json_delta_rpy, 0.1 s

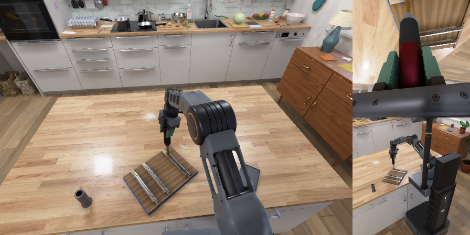R 585 169 215, -15 21 -97, -80 -60 0, 35. Base. Camera 23 161 829, 73 -5 -68, -7 -100 0

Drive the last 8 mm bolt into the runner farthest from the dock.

{"arm": {"grip": 0.26}}
